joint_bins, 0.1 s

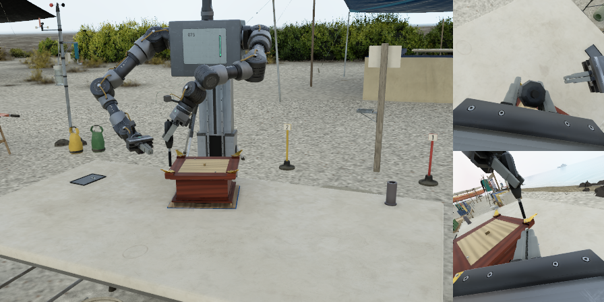R joints 40 42 -98 85 33 5 -123, 560 -158 204, 69 70 -18, 71 -71 -1, 2. L joints 71 7 -80 60 -52 -9 68, 660 -49 292, 25 -53 -81, -90 -43 0, 31. Torso joints 933. Base. Camera 2355 507 698, -95 -18 -26, -18 98 -2

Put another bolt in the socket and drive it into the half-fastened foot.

128 128 128 128 128 128 128 1 128 127 131 135 125 120 139 1 128 128 128 128
